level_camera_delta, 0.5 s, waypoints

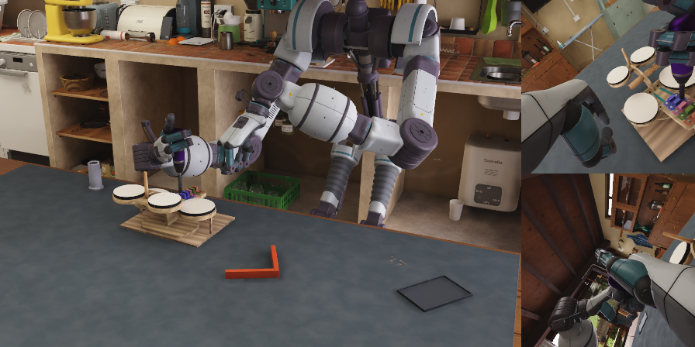R -169 525 1650, 93 -36 -7, -14 -17 -98, 0, tips 89 115 98, 31 47 96, 7 38 77. L -68 612 1553, 0 100 0, 62 0 79, 0, tips 24 -44 134, 27 -72 135, 9 -54 93. Base. Camera 1547, 0 37 93, 100 0 0

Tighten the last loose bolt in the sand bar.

R500505501500501498500t494503501i500501495m501503495 L500500500t500500499i500501500m500500500 B500500500
